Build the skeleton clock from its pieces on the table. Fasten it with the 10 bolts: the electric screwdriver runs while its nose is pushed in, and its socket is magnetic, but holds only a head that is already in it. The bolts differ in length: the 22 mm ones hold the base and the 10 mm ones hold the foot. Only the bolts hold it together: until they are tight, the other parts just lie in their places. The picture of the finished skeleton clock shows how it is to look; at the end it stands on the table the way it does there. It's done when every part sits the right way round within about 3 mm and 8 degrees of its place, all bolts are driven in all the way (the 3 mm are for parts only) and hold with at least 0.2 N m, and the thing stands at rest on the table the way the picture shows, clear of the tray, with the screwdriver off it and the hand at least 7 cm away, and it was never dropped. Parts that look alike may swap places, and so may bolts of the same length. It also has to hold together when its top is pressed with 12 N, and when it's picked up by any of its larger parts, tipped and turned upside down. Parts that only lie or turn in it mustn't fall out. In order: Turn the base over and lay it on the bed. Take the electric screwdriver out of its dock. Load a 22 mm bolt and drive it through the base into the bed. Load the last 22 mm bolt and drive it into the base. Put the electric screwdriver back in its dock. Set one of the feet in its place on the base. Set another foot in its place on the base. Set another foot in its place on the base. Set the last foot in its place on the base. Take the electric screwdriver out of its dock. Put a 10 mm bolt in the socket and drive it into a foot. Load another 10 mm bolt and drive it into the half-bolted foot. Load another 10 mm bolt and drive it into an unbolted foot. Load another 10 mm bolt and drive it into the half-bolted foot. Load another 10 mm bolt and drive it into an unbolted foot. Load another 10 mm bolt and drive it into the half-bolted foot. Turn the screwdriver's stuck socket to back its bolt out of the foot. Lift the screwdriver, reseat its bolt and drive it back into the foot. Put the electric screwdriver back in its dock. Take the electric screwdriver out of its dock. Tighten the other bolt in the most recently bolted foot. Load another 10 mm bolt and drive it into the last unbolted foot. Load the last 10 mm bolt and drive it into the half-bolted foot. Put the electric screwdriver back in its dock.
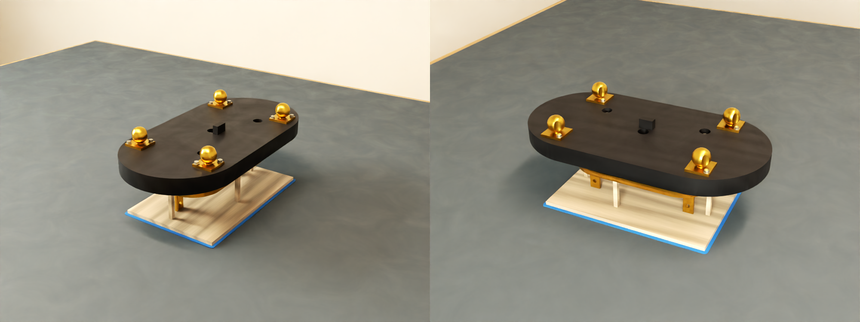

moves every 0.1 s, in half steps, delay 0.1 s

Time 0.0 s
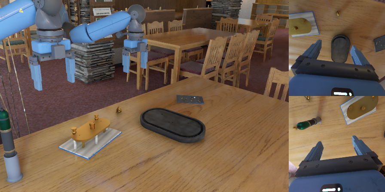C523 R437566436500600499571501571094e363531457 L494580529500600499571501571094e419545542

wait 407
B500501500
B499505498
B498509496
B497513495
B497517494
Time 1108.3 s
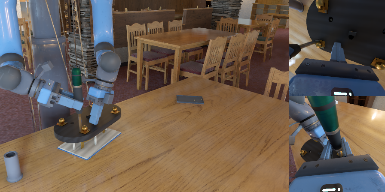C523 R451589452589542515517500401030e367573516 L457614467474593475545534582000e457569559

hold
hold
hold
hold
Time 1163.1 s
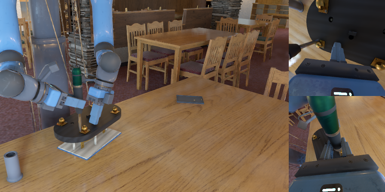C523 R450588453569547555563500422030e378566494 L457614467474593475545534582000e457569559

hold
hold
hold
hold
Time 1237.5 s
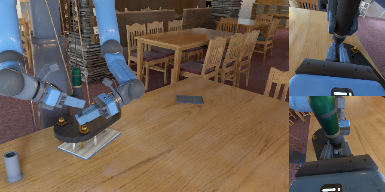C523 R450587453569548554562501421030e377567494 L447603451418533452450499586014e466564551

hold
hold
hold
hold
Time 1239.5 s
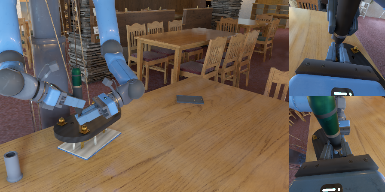C523 R450587453569548554562501421030e377567494 L447603451418533452450499586014e466564551

hold
hold
hold
hold
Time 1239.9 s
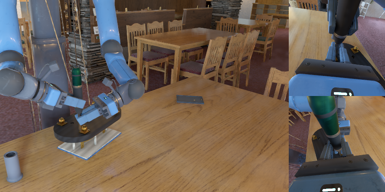C523 R450587453569548554562501421030e377567494 L447603451418533452450499586014e466564551

hold
hold
hold
hold
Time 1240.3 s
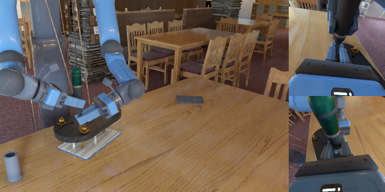C523 R450587453569548554562501421030e377567494 L447603451418533452450499586014e466564551

hold
hold
L500500500500500500486
hold
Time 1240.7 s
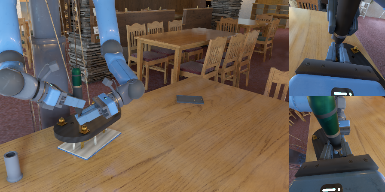C523 R450587453569548554562501421030e377567494 L447603451418533452450499586014e466564551

hold
L498498502
hold
hold
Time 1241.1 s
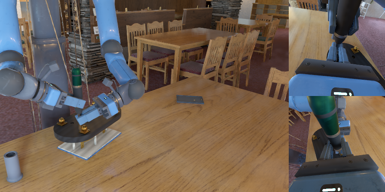C523 R450587453569548554562501421030e377567494 L447603451418533452449499586009e466564551

hold
hold
hold
hold
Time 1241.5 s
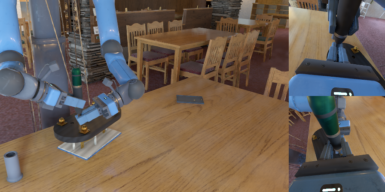C523 R450587453569548554562501421030e377567494 L447603451418533452449499586009e466564551

hold
hold
hold
hold
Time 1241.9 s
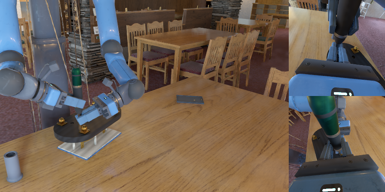C523 R450587453569548554562501421030e377567494 L447603451418533452449499586009e466564551

hold
hold
hold
hold
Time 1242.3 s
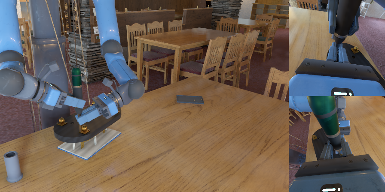C523 R450587453569548554562501421030e377567494 L447603451418533452449499586009e466564551

hold
hold
hold
hold
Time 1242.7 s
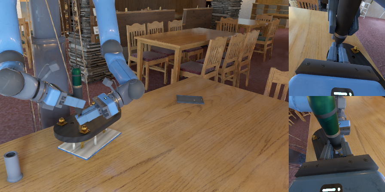C523 R450587453569548554562501421030e377567494 L447603451418533452449499586009e466564551

hold
hold
hold
hold
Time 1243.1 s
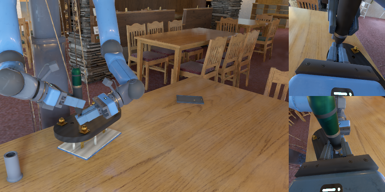C523 R450587453569548554562501421030e377567494 L447603451418533452449499586009e466564551

hold
hold
hold
hold
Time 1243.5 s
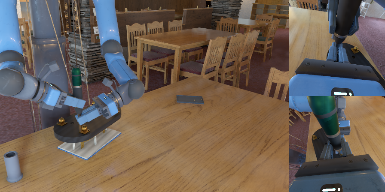C523 R450587453569548554562501421030e377567494 L447603451418533452449499586009e466564551

hold
hold
hold
hold
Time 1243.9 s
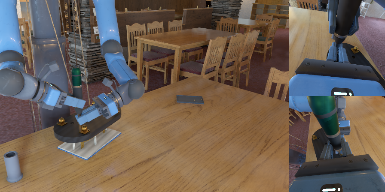C523 R450587453569548554562501421030e377567494 L447603451418533452449499586009e466564551

hold
hold
hold
hold
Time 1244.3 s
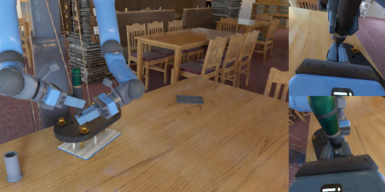C523 R450587453569548554562501421030e377567494 L447603451418533452449499586009e466564551

hold
hold
hold
hold
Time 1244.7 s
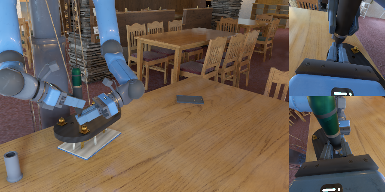C523 R450587453569548554562501421030e377567494 L447603451418533452449499586009e466564551

hold
R498504502
hold
hold
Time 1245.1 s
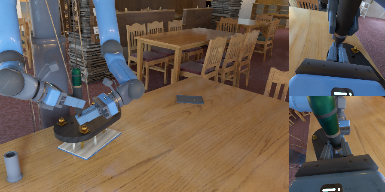C523 R450587453569548554562501421030e377567494 L447603451418533452449499586009e466564551

hold
L498498502498498500500
L500498502498494500500
L500498500500490500500
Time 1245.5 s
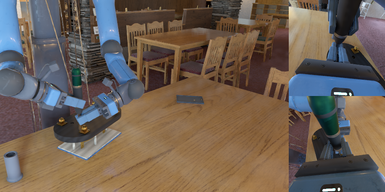C523 R450587453569548554562501421030e377567494 L447603451419532451448499585009e466565552

L500498500500488500500
L500498500498488500500
L500498500498488500500
L500498500500488500500
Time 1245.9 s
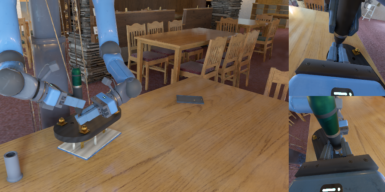C523 R450587453569548554562501421030e377567494 L447603451424532444441499581009e464567556

L500498500500488498500
L502498500500488500500
L502498500498488500500
L502498500498488500500
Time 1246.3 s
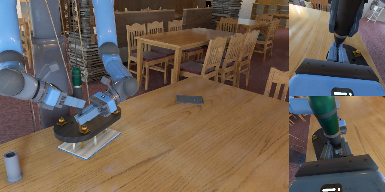C523 R450587453569548554562501421030e377566494 L447603451429533438434499575009e462569560

L502498500500488500500
L502498500500490500500
hold
hold
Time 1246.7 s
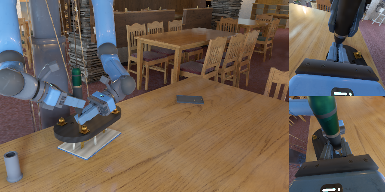C523 R450587453569548554562501421030e377566494 L447603451434533433429499570009e460570564

L500500502500498500500
hold
hold
hold
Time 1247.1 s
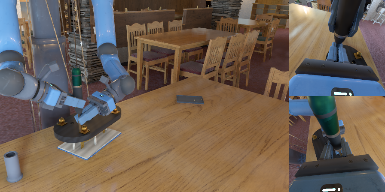C523 R450587453569548555562501421030e377566494 L447603451434533432428499569009e460570565

hold
hold
hold
hold
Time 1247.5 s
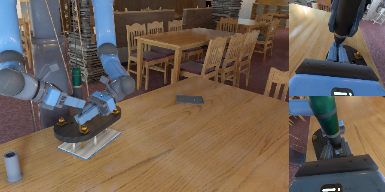C523 R450587453569548554562501421030e377566494 L447603451434533432428499569009e460570565

hold
hold
hold
hold
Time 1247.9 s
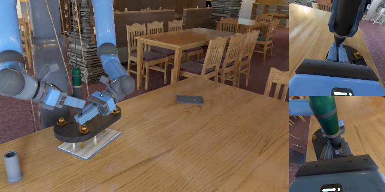C523 R450587453569548554562501421030e377566494 L447603451434533432428499569009e460570565

hold
hold
hold
hold
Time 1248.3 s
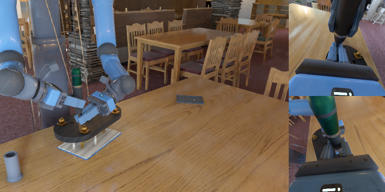C523 R450587453569548554562501421030e377566494 L447603451434533432428499569009e459570565

hold
hold
hold
hold
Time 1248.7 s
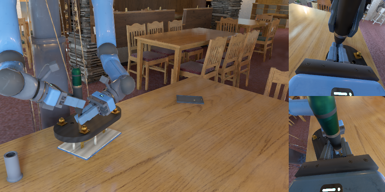C523 R450587453569548554562501421030e377566494 L447603451434533432428499569009e459570565

hold
hold
hold
hold
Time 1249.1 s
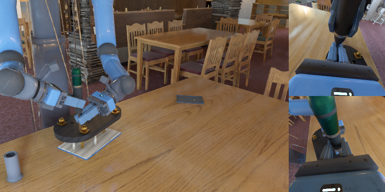C523 R450587453569548554562501421030e377566494 L447603451434533432428499569009e459570565

hold
hold
hold
hold
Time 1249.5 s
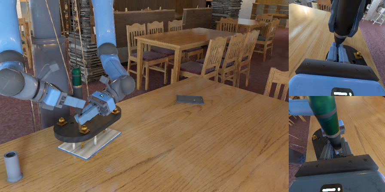C523 R450587453569548554562501421030e377566494 L447603451434533432428499569009e459570565

hold
hold
hold
hold
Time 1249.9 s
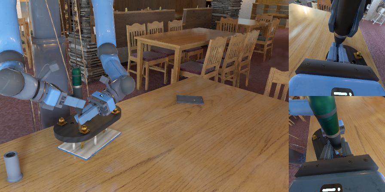C523 R450587453569548554562501421030e377566494 L447603451434533432428499569009e459570565

hold
hold
hold
hold
